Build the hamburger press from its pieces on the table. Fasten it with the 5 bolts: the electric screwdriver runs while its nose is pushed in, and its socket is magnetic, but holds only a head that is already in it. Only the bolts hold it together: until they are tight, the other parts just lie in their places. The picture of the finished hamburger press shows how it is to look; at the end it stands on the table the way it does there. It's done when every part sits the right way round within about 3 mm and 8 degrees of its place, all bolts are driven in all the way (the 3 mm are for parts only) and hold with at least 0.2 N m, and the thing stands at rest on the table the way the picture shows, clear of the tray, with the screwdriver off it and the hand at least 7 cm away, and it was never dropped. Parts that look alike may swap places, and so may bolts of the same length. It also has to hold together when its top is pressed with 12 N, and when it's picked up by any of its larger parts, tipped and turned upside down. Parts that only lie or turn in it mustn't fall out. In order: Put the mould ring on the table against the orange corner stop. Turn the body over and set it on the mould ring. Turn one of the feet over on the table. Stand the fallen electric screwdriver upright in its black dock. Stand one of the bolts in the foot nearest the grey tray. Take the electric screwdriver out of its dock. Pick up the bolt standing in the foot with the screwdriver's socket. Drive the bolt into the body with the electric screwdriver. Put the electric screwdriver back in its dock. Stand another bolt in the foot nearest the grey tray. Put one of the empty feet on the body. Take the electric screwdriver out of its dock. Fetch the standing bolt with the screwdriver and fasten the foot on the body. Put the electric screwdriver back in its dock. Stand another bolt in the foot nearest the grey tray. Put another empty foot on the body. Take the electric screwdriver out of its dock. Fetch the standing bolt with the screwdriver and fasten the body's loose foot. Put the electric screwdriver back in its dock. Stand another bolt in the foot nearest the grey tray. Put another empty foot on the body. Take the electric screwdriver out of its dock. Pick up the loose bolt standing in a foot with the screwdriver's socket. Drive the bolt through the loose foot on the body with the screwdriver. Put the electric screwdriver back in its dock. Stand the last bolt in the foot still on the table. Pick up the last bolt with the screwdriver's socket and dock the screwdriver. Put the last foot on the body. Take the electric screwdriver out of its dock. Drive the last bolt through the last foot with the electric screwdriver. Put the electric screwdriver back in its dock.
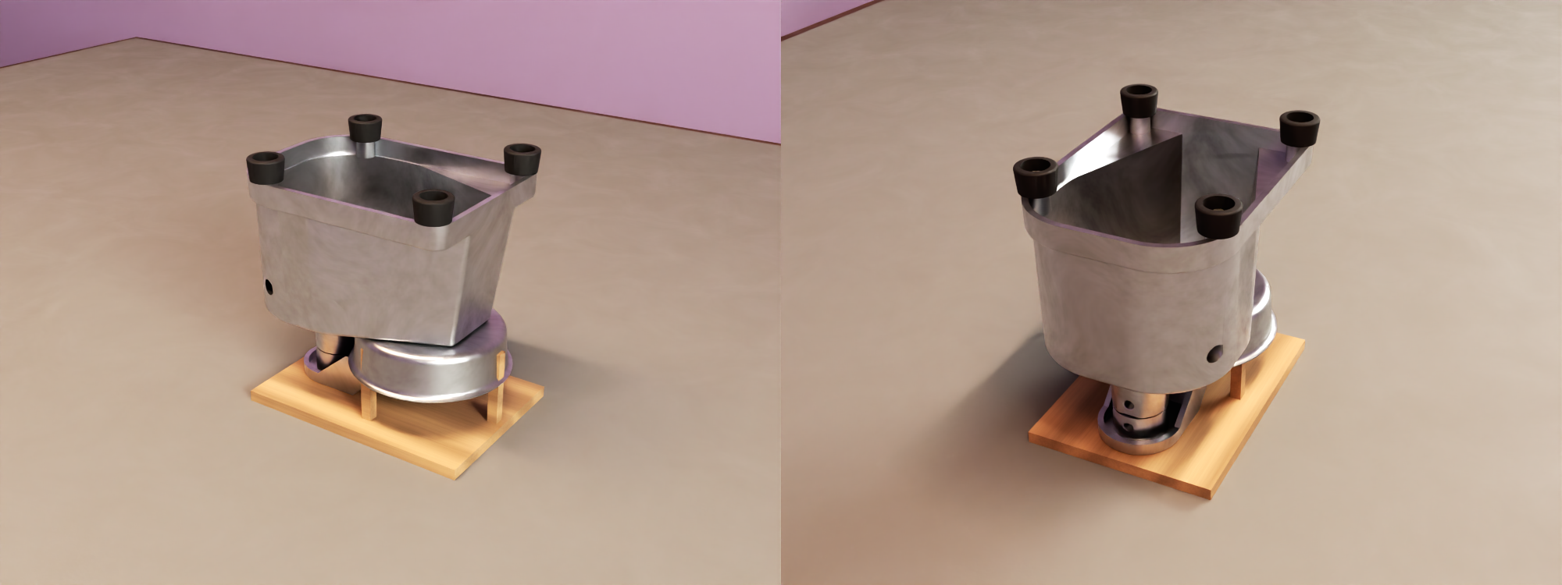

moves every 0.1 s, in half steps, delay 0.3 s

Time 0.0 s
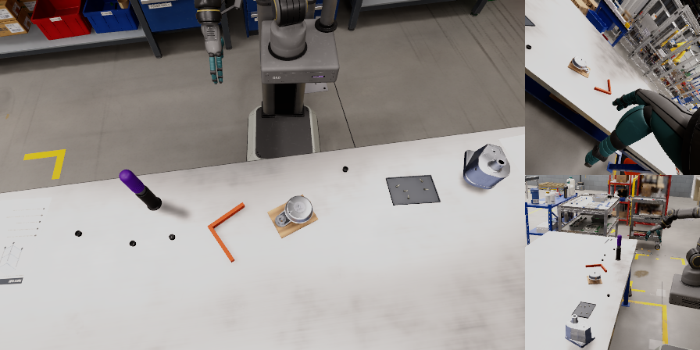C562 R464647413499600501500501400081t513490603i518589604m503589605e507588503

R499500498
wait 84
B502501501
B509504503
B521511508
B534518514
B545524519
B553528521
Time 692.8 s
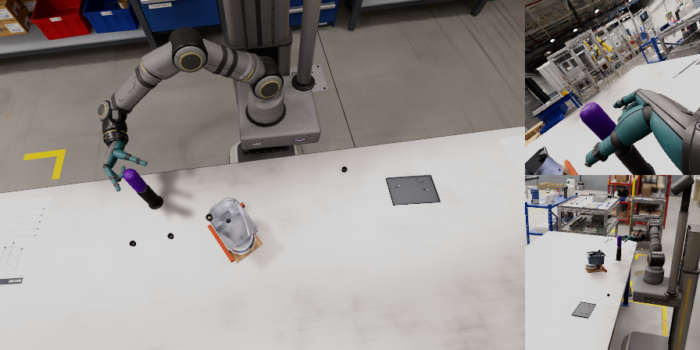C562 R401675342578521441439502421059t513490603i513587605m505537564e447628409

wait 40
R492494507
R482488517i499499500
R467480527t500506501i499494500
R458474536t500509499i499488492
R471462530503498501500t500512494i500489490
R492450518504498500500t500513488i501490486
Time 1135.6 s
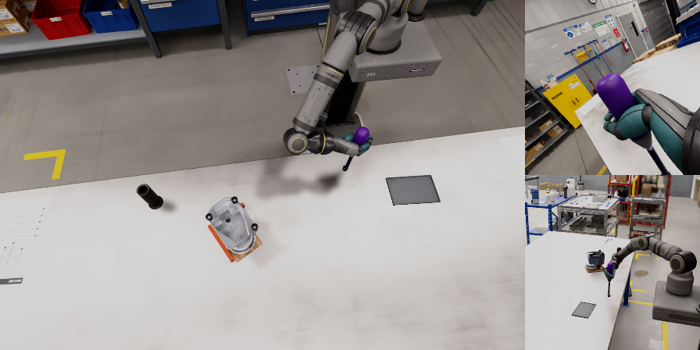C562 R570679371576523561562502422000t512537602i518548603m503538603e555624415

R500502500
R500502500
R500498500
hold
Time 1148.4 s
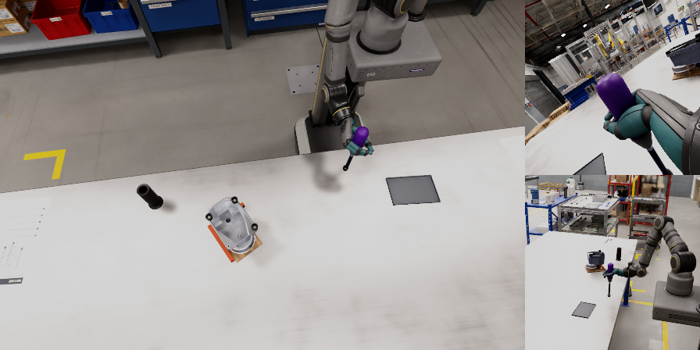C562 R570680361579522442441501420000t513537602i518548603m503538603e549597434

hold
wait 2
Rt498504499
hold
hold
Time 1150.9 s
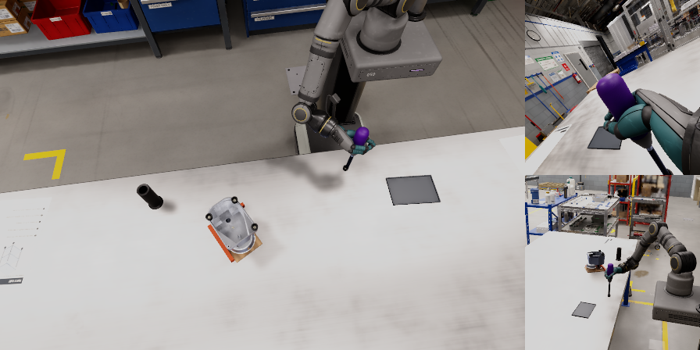C562 R572680367597522507507501400000t513537602i518548603m503538603e549607427

R496498509500452500500
R496498509500452500500
R495498507500452500500
R495500507500454500500
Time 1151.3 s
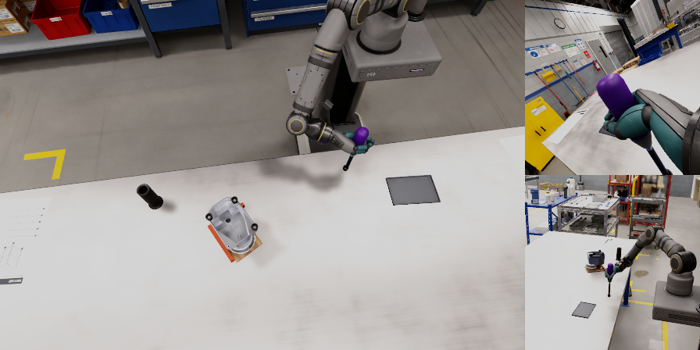C562 R572680369592522531532501405000t513537602i518548603m503538603e550614423

R496500505501468502500
hold
R499498503
R501498502498498501500
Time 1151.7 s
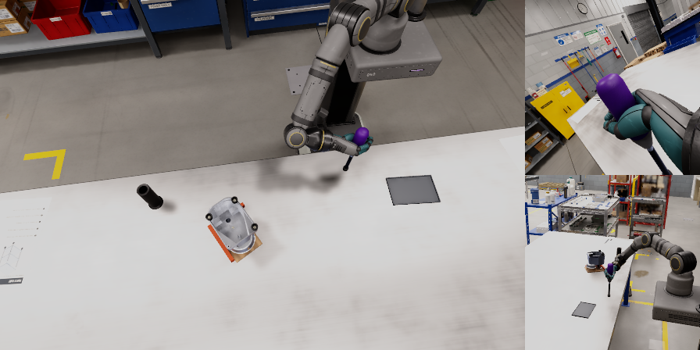C562 R570680371581522554555501417000t513537602i518548603m503538603e552623418

hold
R500498500
R500498500500500500500
hold
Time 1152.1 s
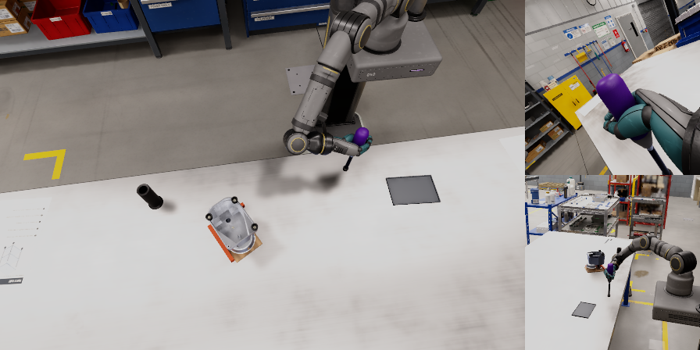C562 R570680372576522561562502421000t513537602i518548603m503538603e553625417

hold
R498498501
R495498503498500501500
R491496505
R491496505
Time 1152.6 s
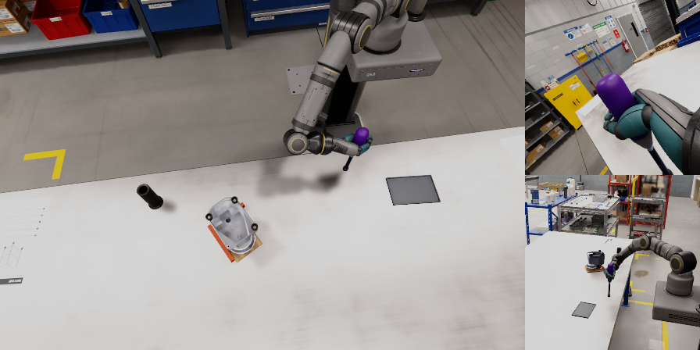C562 R570680372576522561562502421000t513537602i518548603m503538603e553625417

R493496504
hold
R500498500t498504499
R504498495
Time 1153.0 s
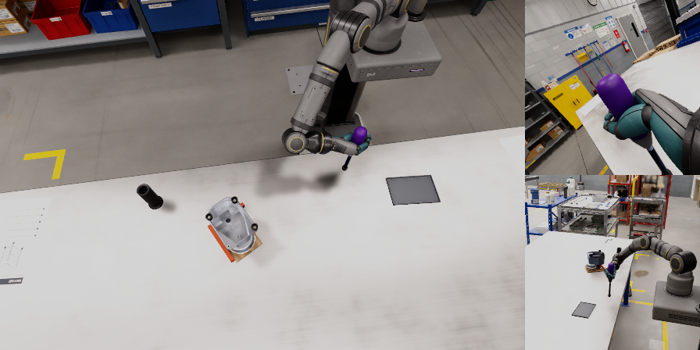C562 R569680372576522561562502421000t513537602i518548603m503538603e552625417

R506496494
hold
R503498496
R502502499
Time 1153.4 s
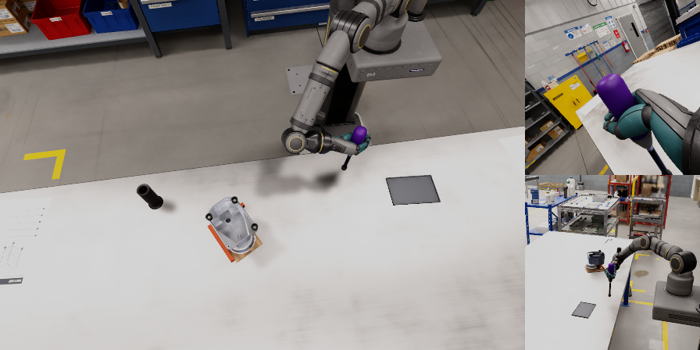C562 R569680372576522561562502421000t512537603i518548603m503538603e552625417

R502504499t499505498
R500504500
R500500500
R498494501
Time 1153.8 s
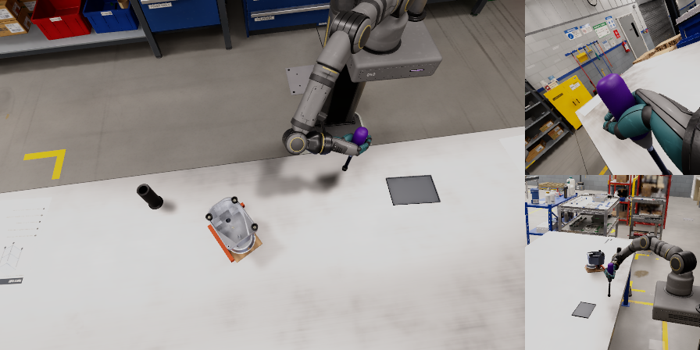C562 R570680372576522561562502421000t512537603i518548603m503538603e552626417

R498488501
R500484500
R502480499
R505478497
R509478495
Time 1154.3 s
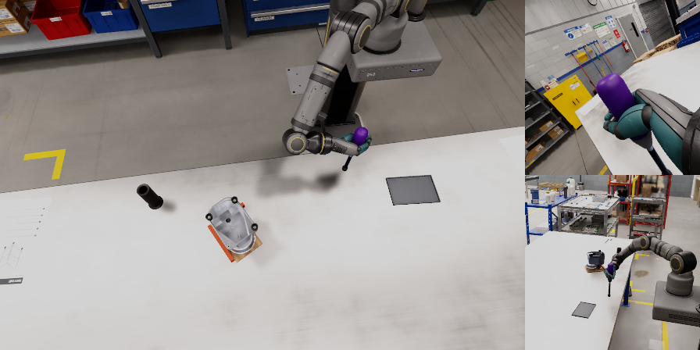C562 R569680372576523561562502421000t513537602i518548603m503538603e552625417

R512482493
R515486494
R515490494
R512492496
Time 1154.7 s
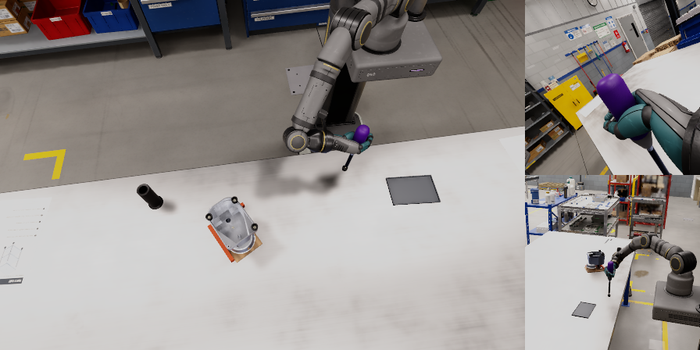C562 R570677372576523560562502421000t513537602i518548603m503538603e553623417

R507496496
R504498498
hold
hold
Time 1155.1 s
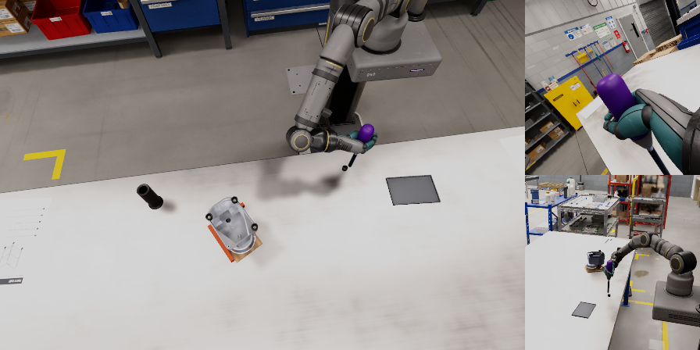C562 R572675371576522561562502421000t513537602i518548603m503538603e554621417

hold
hold
hold
hold
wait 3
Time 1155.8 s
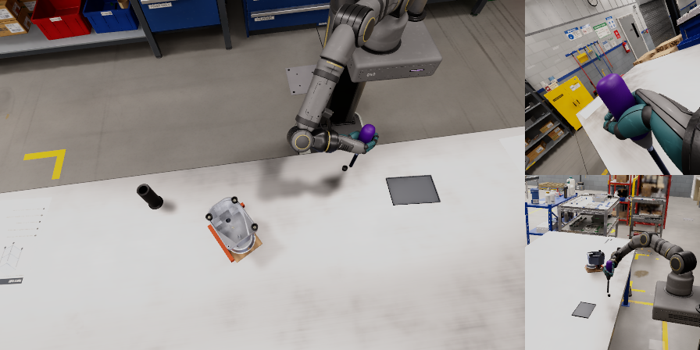C562 R573675370576522561562502421000t513537602i518548603m503538603e554621417

hold
hold
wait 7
Rt498504499
hold
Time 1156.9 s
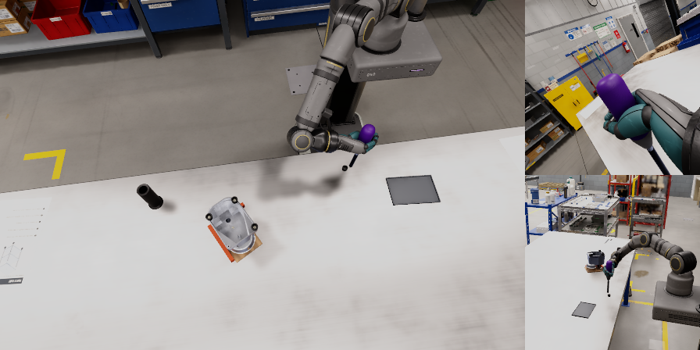C562 R573675370576522561562502421000t513537602i518548603m503538603e554621417

hold
hold
hold
Rt498505498
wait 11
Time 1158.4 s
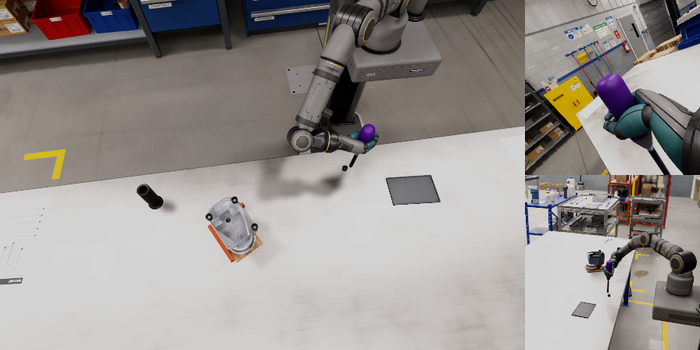C562 R573675370576522561562502421000t512537602i518548603m503538603e554621417

hold
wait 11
R498486501
R495466503500504500500
R487446505500510500500
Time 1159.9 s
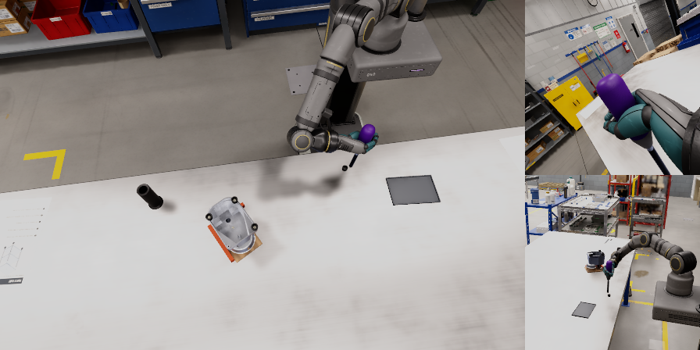C562 R573675370576522561562502421000t512537602i518548603m503538603e554621417

R477436508498520501500
R471436509498528501500
R467442511498534501500m501498499
R469450510500536500500
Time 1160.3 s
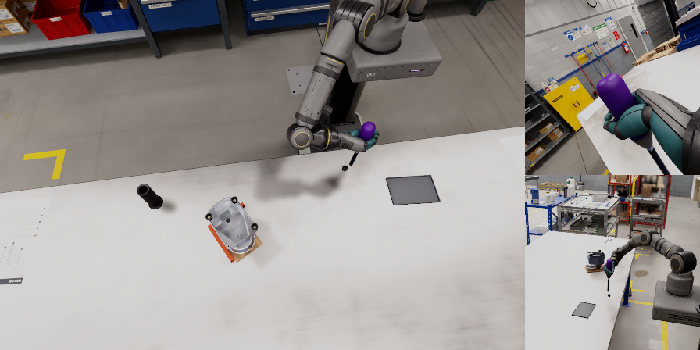C562 R572671371577522559561502420000t512537602i518548603m503538603e553617418

R471458509500536500500t499504499
R472462506500536500500m500498499
R471464505500536500500t498504498
R471466505500536500500
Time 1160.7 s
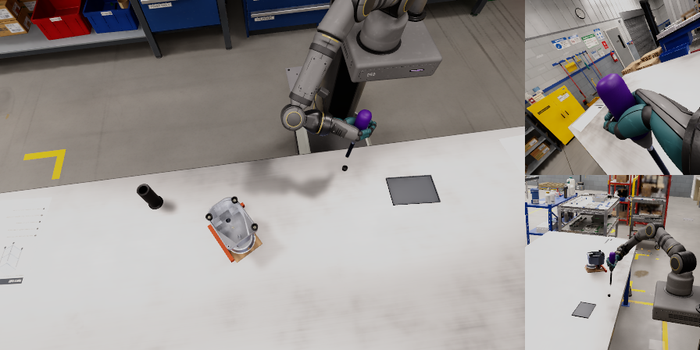C562 R568662372586523545546501411000t513538602i518548603m504539604e552606424

R471468505500534500500
R470468507500534500500
R469468505500534500500
R467468506500536500500
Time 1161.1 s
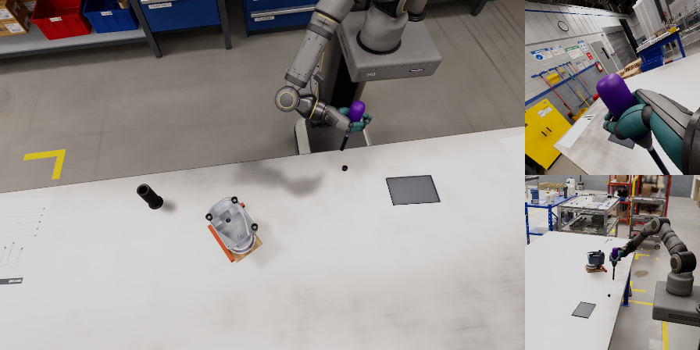C562 R563656372594522528528501404000t513538602i518548603m504539604e551599431

R465468507500536500500
R465468507501534502500m500497499
R465468507501532502500
R467470506499526503500
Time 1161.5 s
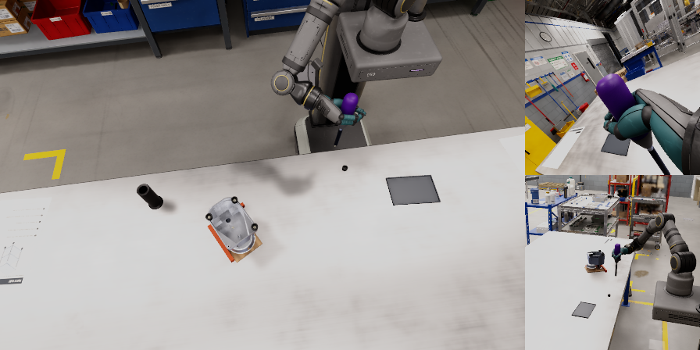C562 R558652373597522509509501400000t513538602i518548603m504539604e552592436

R470474507498520501500
R476478506498514501500
Rm500497498
hold
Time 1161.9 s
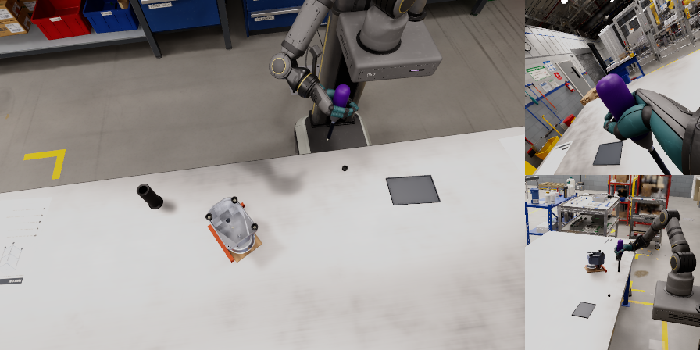C562 R553647373597522492491502400000t513538602i518548603m504538604e555587441

hold
hold
hold
hold
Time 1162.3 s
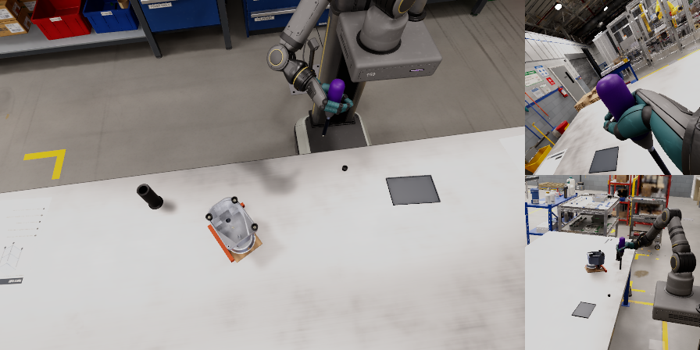C562 R550644374596522485485501401000t513538602i518548603m503538603e555585443

Rt499503499 B500499500
B501494500
B502486500
B504477500
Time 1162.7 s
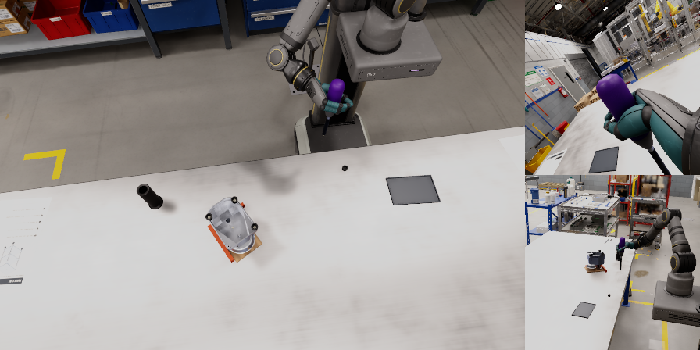C562 R550644374596522485485501401000t513538602i518548603m503538603e555585443

B505469500
B507462500
B508455501
B509448501
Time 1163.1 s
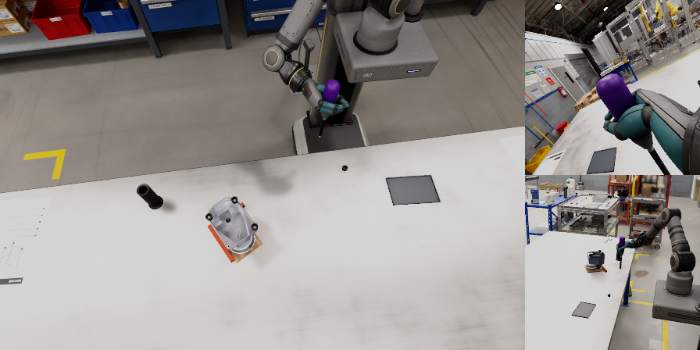C562 R545644373596522486485501401000t513537602i518548603m503538603e551585442

B510441501
B511436500
B512432500
B512428500
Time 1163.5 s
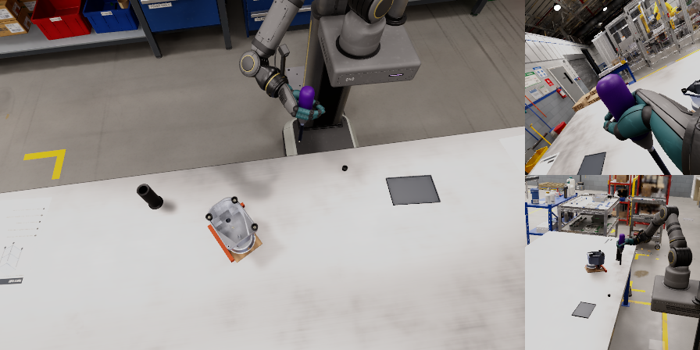C562 R529644369596522486485501401000t513537602i518548603m503538603e534585438

B513425501
B513423501
B513423501
B513423501
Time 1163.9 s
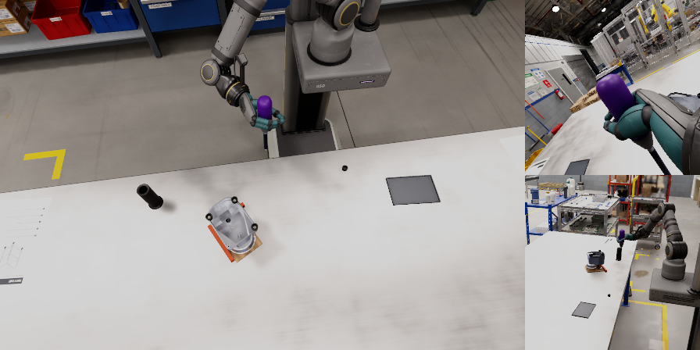C562 R503644362596522486485501401000t513537602i518548603m503538603e508585431

B513423501
B513425500
B512428500
B512432501
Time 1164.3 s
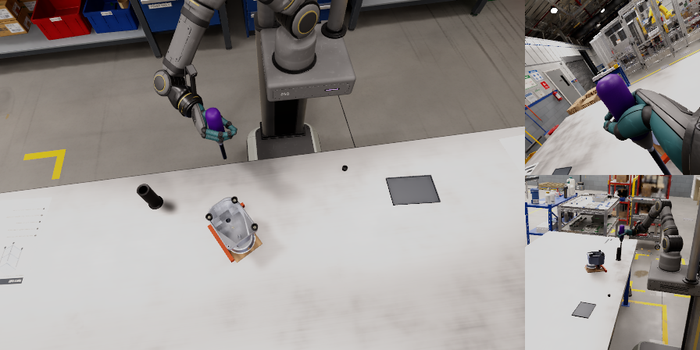C562 R473644354597522486485501401000t513537602i518548603m503538603e478585424

R503498501 B511436501
B510441500
B509447500
B508454501
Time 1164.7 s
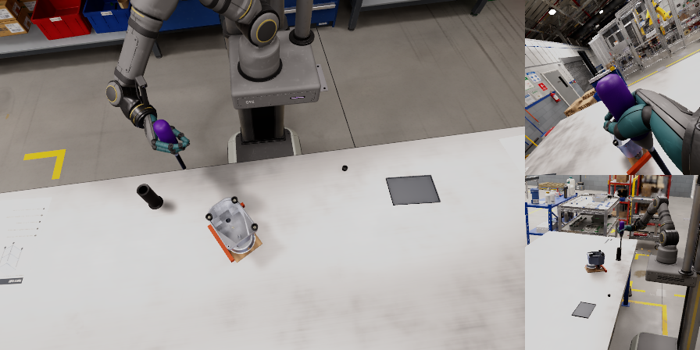C562 R444644347597522486486501401000t513537602i518548603m503538603e450585416

B506462501
B505469500
R503498501501500502500 B504477500
R503498501 B503485500
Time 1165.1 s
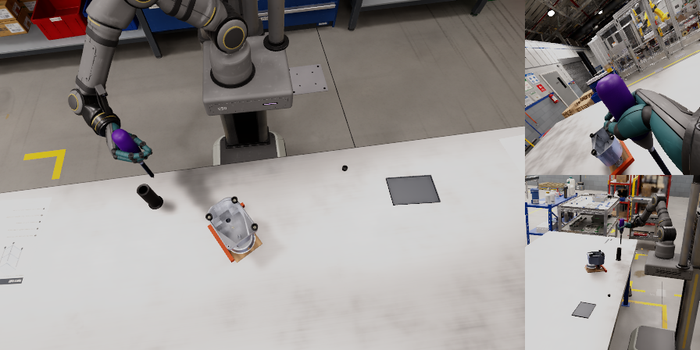C562 R423644342597522486486501401000t513537602i518548603m503538603e429585411

hold
hold
hold
hold
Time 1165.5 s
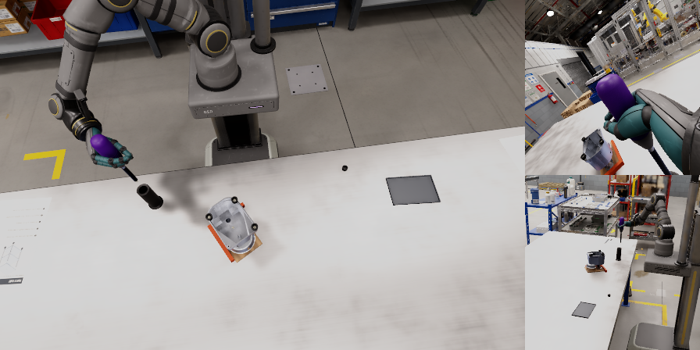C562 R413645339597522487486501401000t513537602i518548603m503538603e419585408

R499498498
hold
hold
hold
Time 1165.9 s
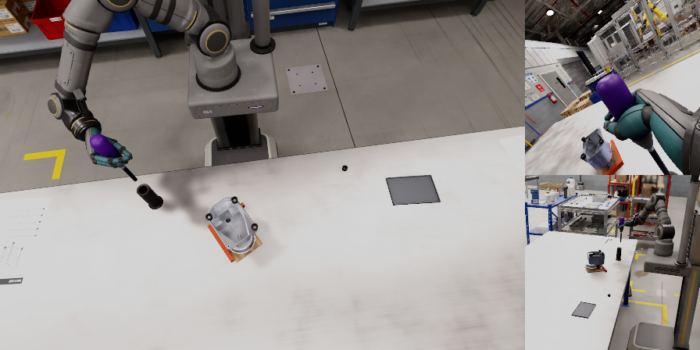C562 R414644339597522486486501401000t513537602i518548603m503538603e419585408

Rt498503499
hold
Ri499498499
hold
Ri500498500
